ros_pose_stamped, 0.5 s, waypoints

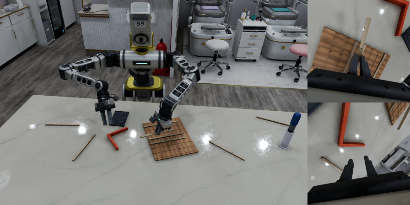R 524 -170 116, 61 19 -77, 32 83 46, 32. L 564 106 88, -11 -26 -96, -88 -43 21, 8. Base. Camera 1526 90 940, -82 -1 -57, -1 100 0
right_pose: {position: {x: 0.5243, y: -0.1698, z: 0.1155}, orientation: {x: 0.232, y: 0.911, z: 0.179, w: 0.290}}
right_gripper: {position: 0.0317}
left_pose: {position: {x: 0.5640, y: 0.1064, z: 0.0881}, orientation: {x: 0.845, y: -0.516, z: 0.022, w: 0.139}}
left_gripper: {position: 0.0083}
base: {forward: 0.0000, left: 0.0000, turn_left: 0.000}

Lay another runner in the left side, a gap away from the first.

right_pose: {position: {x: 0.5195, y: -0.2561, z: 0.0711}, orientation: {x: 0.175, y: 0.955, z: -0.013, w: 0.240}}
left_pose: {position: {x: 0.5899, y: 0.1712, z: 0.0466}, orientation: {x: 0.798, y: -0.603, z: 0.010, w: 0.012}}
left_gripper: {position: 0.0000}
